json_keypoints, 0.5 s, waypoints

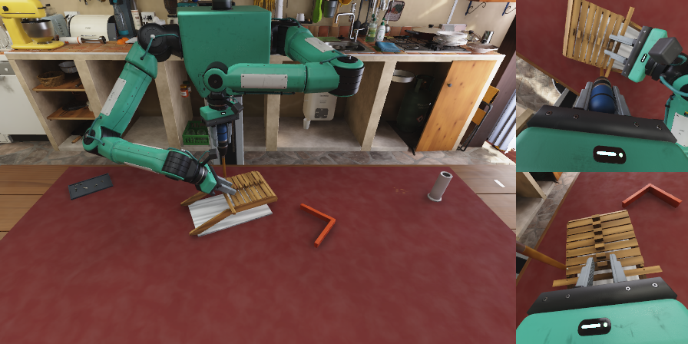R 479 -73 98, -11 74 -66, 99 15 0, 30. L 405 -79 244, 1 0 -100, 29 -96 0, 36. Base. Camera 1194 -165 700, -77 21 -60, 25 97 1
{"right": {"points": [492.9, -161.4, 178.0, 454.4, -76.5, 98.3, 503.9, -68.8, 98.4]}, "left": {"points": [403.8, -78.3, 363.5, 413.0, -105.2, 243.6, 396.7, -51.8, 243.4]}, "base": [0.0, 0.0, 0.000]}

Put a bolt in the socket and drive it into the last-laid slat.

{"right": {"points": [491.7, -161.2, 173.9, 453.7, -76.5, 93.9, 503.2, -69.1, 93.8]}, "left": {"points": [406.4, -79.3, 365.7, 409.7, -89.2, 245.8, 404.1, -70.0, 245.7]}, "base": [0.0, -0.4, 0.001]}
